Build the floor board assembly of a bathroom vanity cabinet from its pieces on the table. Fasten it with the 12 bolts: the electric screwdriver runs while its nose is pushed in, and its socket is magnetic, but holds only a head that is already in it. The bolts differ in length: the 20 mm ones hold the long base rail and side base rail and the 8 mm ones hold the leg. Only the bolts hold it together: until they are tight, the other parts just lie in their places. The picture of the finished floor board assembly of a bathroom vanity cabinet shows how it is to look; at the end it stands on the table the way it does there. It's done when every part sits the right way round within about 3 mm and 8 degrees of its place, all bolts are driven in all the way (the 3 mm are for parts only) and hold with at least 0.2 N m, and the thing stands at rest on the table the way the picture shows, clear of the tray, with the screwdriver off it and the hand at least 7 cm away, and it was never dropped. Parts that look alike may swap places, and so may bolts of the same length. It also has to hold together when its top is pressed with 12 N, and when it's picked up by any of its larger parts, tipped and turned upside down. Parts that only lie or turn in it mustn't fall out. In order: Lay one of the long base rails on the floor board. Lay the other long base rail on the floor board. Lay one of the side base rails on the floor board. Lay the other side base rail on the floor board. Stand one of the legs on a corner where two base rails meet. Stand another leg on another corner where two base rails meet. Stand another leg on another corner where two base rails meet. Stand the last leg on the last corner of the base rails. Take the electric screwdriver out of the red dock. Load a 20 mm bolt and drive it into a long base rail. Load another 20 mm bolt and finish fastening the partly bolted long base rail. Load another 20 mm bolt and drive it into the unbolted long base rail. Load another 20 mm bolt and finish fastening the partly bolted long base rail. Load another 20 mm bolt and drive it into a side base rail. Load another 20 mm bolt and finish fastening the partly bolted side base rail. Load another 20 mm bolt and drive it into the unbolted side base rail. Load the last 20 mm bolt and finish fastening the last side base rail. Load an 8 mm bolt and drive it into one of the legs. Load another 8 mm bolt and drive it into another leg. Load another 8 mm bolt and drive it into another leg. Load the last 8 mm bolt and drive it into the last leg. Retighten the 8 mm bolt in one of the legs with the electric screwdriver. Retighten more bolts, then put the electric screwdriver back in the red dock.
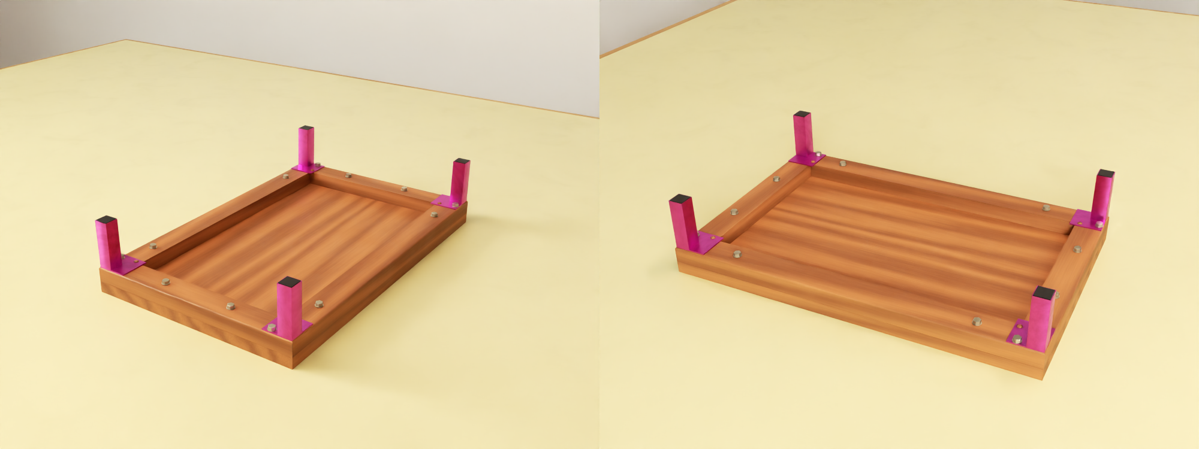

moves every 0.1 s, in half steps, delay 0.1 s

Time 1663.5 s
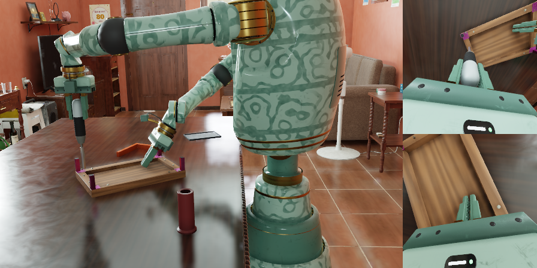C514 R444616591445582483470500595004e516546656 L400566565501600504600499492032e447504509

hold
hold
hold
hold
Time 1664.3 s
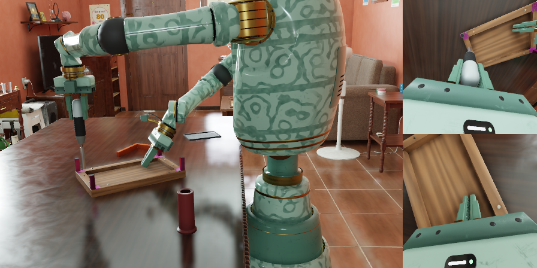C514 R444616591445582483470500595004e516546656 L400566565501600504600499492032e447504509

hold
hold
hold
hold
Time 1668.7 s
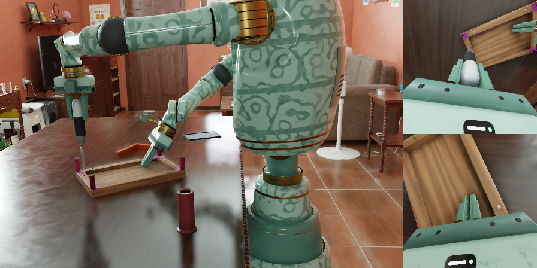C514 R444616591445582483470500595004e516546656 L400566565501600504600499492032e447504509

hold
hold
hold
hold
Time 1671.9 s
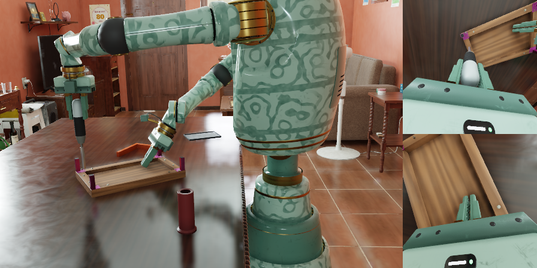C514 R444616591445582483470500595004e516546656 L400566565501600504600499492032e447504509

hold
hold
hold
hold
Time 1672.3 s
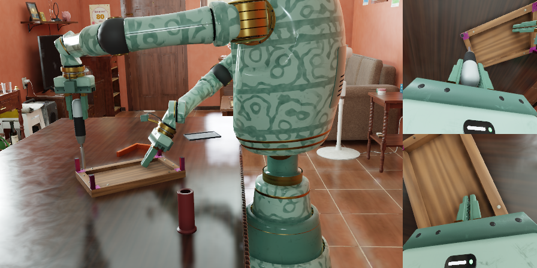C514 R444616591445582483470500595004e516546656 L400566565501600504600499492032e447504509

hold
hold
hold
hold
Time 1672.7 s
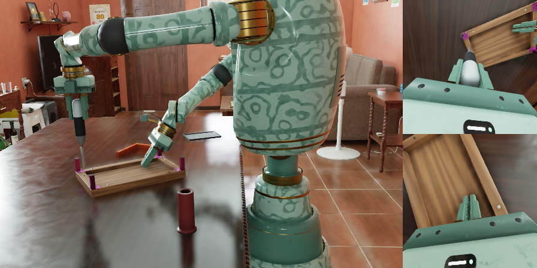C514 R444616591445582483470500595004e516546656 L400566565501600504600499492032e447504509

hold
hold
hold
hold
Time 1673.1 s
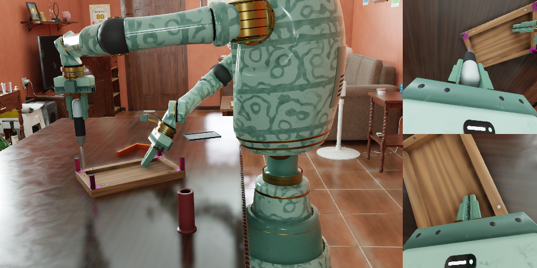C514 R444616591445582483470500595004e516546656 L400566565501600504600499492032e447504509

hold
hold
hold
L499502499
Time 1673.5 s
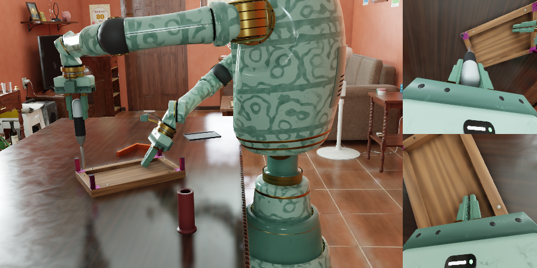C514 R444616591445582483470500595004e516546656 L400566565501600504600499492032e447504509

L499510496
L499514493
L497516494
L499514496
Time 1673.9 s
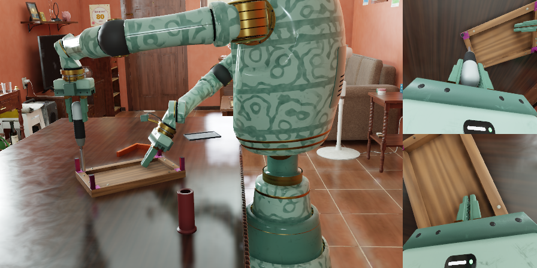C514 R444616591445582483470500595004e516546656 L400569564502600504600499492032e447506509

L500508500
L500502500
hold
hold
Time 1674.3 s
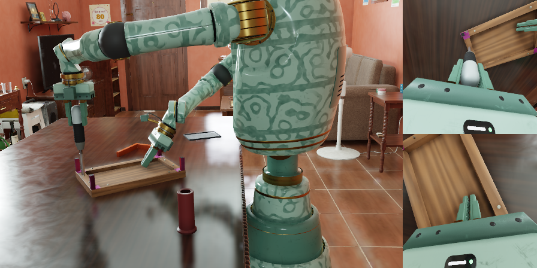C514 R444616591445582483470500595004e516546656 L400571564501600504600499492032e447507509

hold
hold
hold
hold
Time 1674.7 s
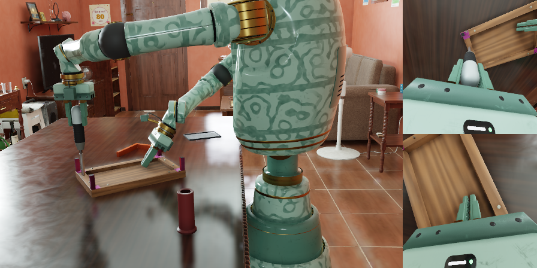C514 R444616591445582483470500595004e516546656 L400571564501600504600499492032e447507509

hold
hold
hold
hold
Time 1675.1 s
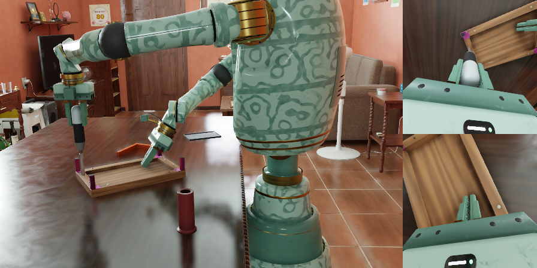C514 R444616591445582483470500595004e516546656 L400571564501600504600499492032e447507509

hold
hold
L501498501
hold
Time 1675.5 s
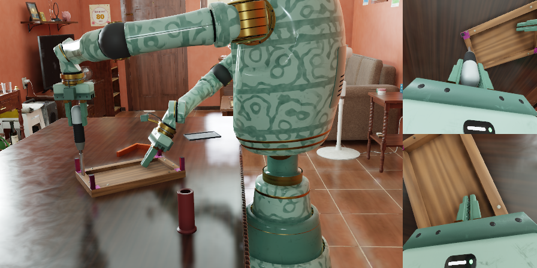C514 R444616591445582483470500595004e516546656 L400571564501600504600499492032e447507509

hold
hold
hold
hold
